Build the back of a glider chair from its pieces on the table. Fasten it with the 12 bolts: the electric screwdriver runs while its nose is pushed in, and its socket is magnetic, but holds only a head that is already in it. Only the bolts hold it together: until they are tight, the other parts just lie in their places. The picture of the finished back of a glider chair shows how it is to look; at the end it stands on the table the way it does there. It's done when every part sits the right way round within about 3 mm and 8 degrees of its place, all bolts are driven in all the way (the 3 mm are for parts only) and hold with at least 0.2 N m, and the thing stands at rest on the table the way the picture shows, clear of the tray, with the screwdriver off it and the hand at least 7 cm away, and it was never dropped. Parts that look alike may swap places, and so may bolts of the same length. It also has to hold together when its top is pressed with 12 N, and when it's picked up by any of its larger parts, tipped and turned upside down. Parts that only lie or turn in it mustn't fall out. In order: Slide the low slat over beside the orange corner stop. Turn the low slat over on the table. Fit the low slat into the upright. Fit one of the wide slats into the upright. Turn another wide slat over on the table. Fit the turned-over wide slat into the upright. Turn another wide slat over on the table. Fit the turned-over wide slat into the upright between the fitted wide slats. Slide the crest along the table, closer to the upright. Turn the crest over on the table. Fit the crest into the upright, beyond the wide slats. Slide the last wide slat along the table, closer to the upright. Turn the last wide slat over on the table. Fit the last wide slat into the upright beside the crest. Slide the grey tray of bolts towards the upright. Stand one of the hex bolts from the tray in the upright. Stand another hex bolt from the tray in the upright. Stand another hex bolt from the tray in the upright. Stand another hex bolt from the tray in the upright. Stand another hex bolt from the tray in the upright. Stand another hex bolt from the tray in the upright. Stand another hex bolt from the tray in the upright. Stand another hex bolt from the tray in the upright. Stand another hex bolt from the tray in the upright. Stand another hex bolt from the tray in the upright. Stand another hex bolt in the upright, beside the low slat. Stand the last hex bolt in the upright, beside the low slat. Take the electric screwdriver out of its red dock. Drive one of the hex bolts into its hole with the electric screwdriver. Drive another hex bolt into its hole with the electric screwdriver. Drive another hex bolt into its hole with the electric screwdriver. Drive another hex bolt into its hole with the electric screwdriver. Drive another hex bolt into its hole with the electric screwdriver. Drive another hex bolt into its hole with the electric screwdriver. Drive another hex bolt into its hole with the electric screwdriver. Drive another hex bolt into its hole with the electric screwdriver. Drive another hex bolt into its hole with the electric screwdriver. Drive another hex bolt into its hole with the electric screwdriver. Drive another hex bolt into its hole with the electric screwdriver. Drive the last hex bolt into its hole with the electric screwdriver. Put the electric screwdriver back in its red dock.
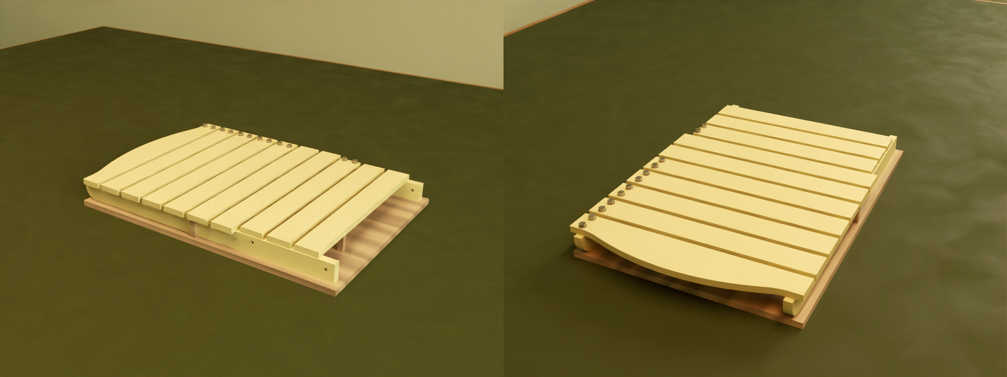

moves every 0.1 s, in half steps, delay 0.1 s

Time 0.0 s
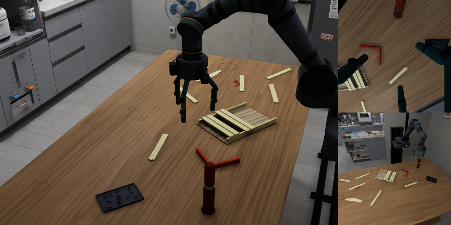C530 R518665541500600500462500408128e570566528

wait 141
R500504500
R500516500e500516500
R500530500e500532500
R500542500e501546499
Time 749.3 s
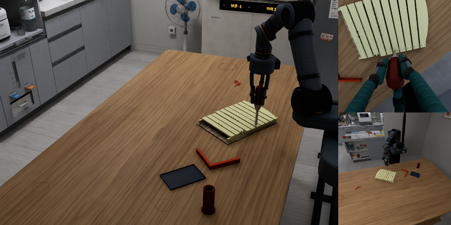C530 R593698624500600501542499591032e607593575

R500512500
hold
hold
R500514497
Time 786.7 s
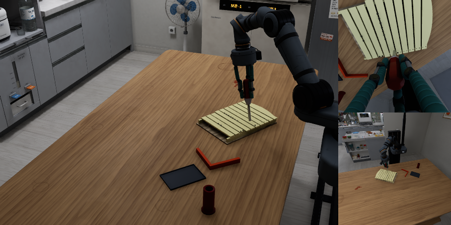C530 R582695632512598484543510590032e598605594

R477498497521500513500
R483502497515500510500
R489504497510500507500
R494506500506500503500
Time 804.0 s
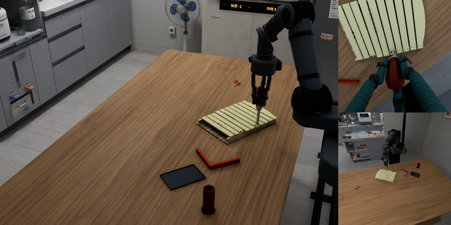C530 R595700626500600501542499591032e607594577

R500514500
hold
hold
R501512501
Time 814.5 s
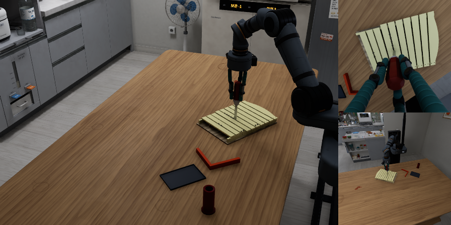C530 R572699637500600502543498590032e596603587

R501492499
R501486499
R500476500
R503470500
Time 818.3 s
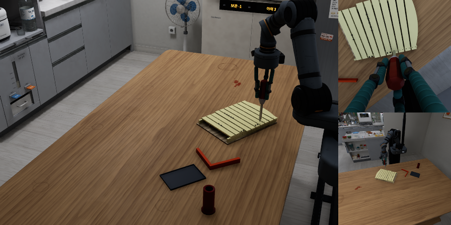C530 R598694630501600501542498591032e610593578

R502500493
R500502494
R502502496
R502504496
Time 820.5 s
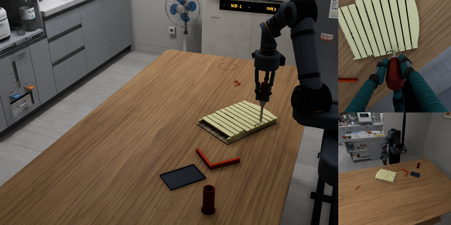C530 R599696628501600501542498591032e610592577

R499500501
R500502503
R500504503
R500498500
hold
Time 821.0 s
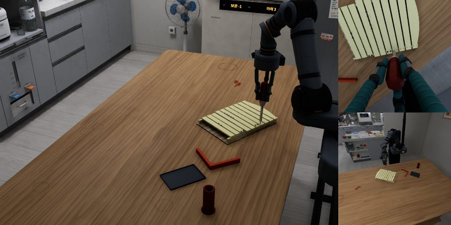C530 R598696628501600501542499591032e609593578

hold
hold
hold
hold
hold
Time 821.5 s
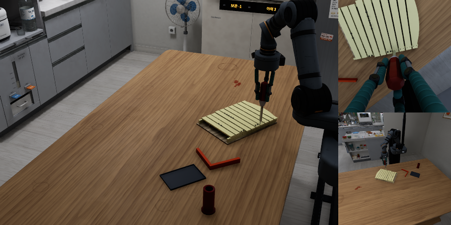C530 R598696628501600501542499591032e609593577

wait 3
R501498501
hold
R500498500
hold
R499500499
R499502499
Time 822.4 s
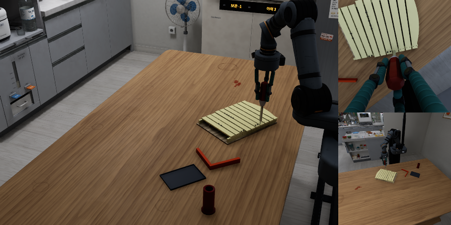C530 R598696628501600501542499591032e609593577

R499504499
R500498500
hold
hold
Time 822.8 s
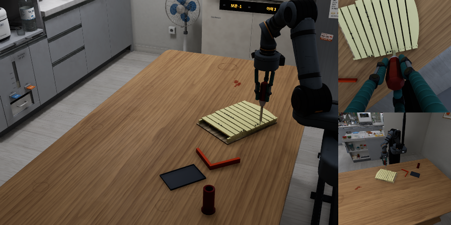C530 R598696628501600501542498591032e609593577

hold
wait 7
R500496497
hold
hold
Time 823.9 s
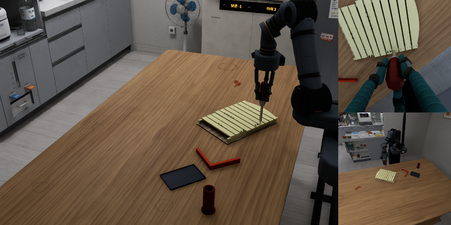C530 R598695628501600501542498591032e609593577

R500502500
R500504500
hold
R500502497
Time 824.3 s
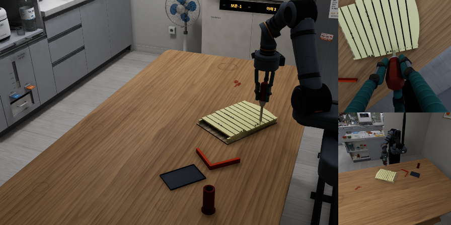C530 R598696628501600501542499591032e609593577

R499502499
R500504500
hold
R500502500
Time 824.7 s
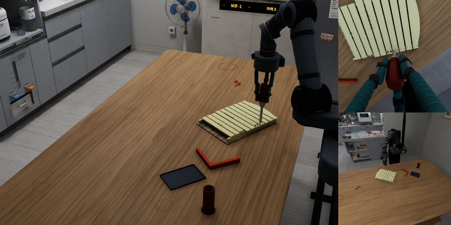C530 R598697628501600501542498591032e609593577

R500502500
R500504500
hold
R500498500
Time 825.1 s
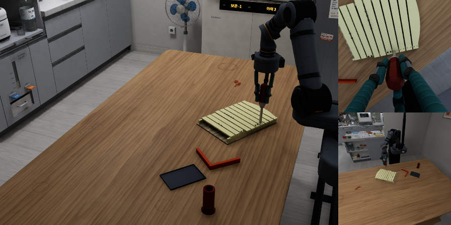C530 R598698628501600501542498591032e609593578

hold
hold
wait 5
R501502499
R501508499
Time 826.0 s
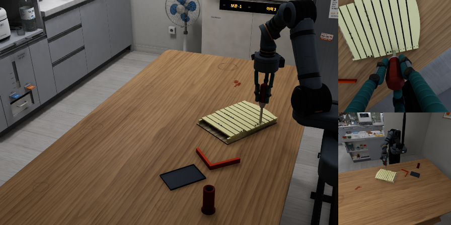C530 R598698628501600501542498591032e609593578

R501512499
R500512500
R500510500
R500510500
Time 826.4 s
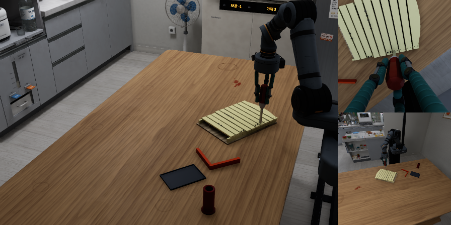C530 R598698628500600502542498591032e609593578

R500512500
hold
R500512500
hold
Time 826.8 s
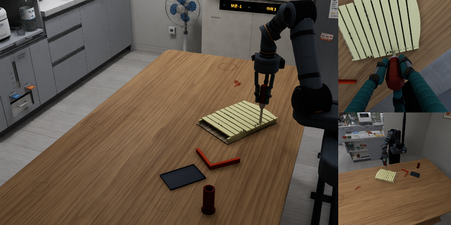C530 R598699628500600502542498591032e609594578

R500514500
hold
hold
R500512500
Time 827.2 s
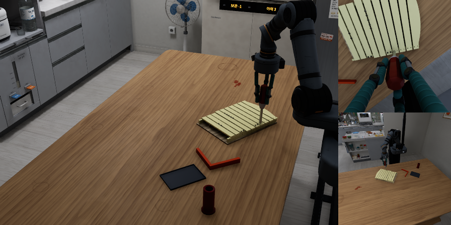C530 R598699628500600502542498591032e609594578

hold
hold
R500512500
R500514500
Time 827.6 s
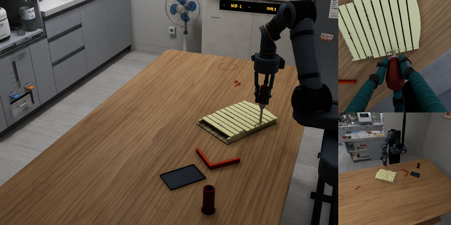C530 R598699628501600501542498591032e609594578

hold
hold
R500512500
hold
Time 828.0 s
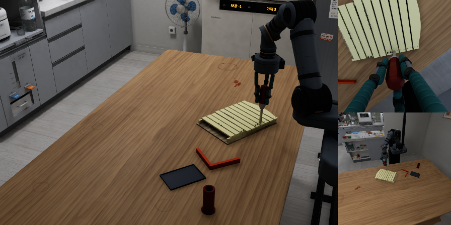C530 R598699628500600501542498591032e609594578

hold
hold
hold
hold
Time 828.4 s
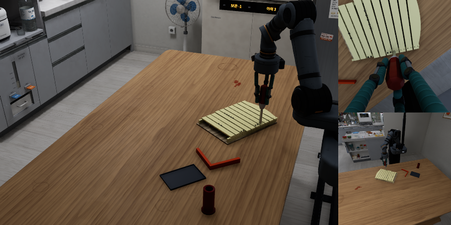C530 R598699628501600501542498591032e609594578

hold
R500512500
hold
R500514500
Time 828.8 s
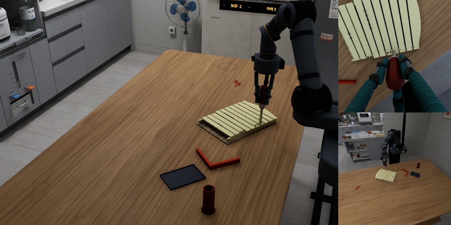C530 R598699628501600501542498591032e609594579

hold
hold
hold
hold
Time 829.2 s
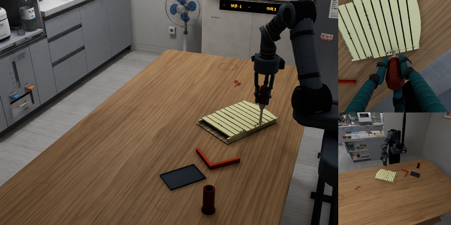C530 R598699628501600501542498591032e609594579

hold
hold
hold
hold
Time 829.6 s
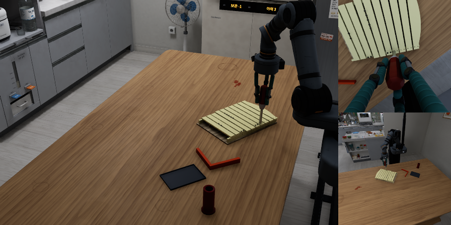C530 R598700628501600501542498591032e609594579

R500514500
hold
hold
hold
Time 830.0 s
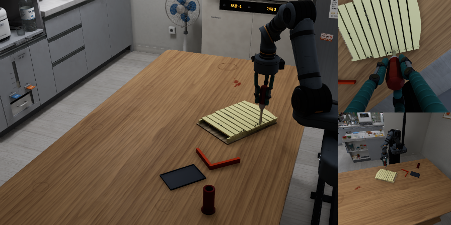C530 R598700628501600501542498591032e609594579

hold
hold
hold
R501514499
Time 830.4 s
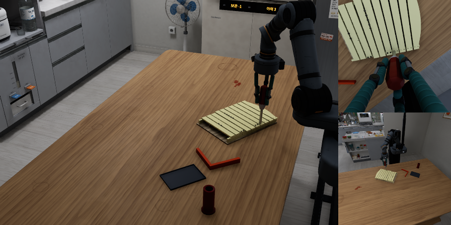C530 R598700628501600501542498591032e609594579

hold
hold
hold
hold
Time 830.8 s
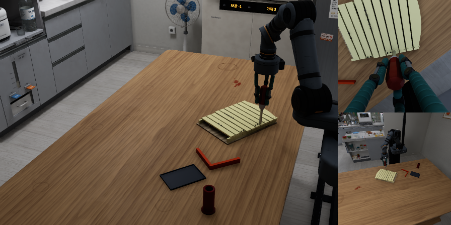C530 R598700628500600502541498591032e609594579

hold
hold
hold
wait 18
R500512500
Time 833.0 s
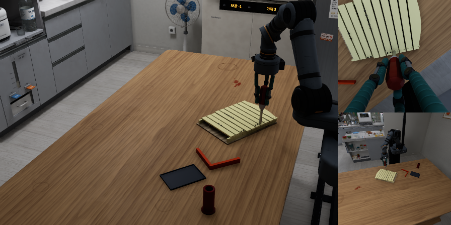C530 R598700628500600502542498591032e609594579

R500510500
R500506500499500499500
R500500503497500497500
R497498506496500496500
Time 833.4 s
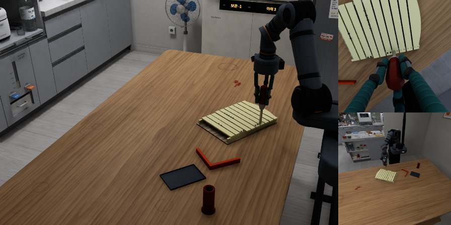C530 R598699628501600501542499591032e609594579

R495500510492500494500
R493502513489500491500
R492504515488500490500
R491504517488500490500
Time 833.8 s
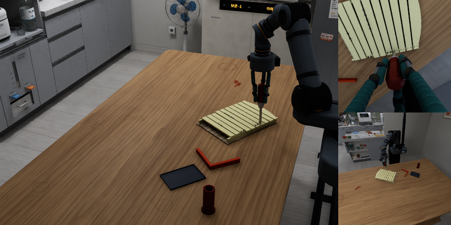C530 R597699630507600493542503591032e607597584

R491504517486500491500
R490506515486500491500
R490506515489500491500
R491506514489500491500
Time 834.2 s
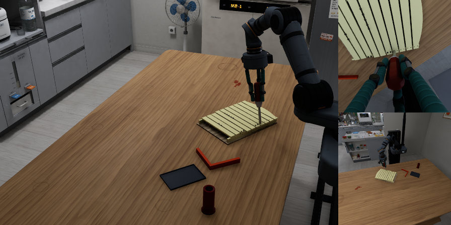C530 R594700634514597482543511590032e603604595

R493504513490500493500
R493504510492500494500
R496502507494500497500
R496498504497500497500
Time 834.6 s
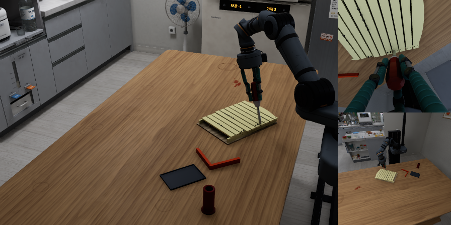C530 R593700636520594474543515589032e600611603

R497496503499500499500
R499492501499500499500
R499488501
R499484501
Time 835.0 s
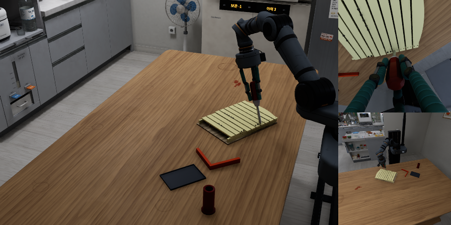C530 R592700637522594472544516588032e599613605

R497480500
R487482501506500503500
R473486501511500509500
R459490500517500512500
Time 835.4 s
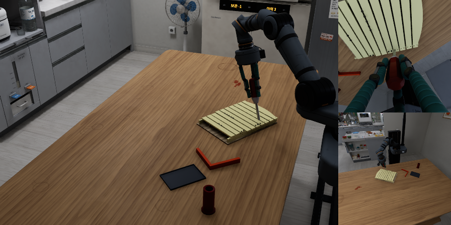C530 R590696637520595475544515589032e600612604

R450492503521500513500
R446496504522500515500
R446496504524500516500
R453498503522500515500
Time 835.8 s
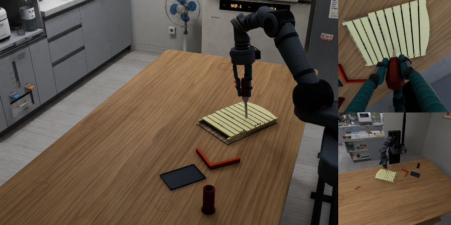C530 R579695638509599490542505590032e597606596

R460502502517500512500
R474506502511500509500
R487506501
R496502501
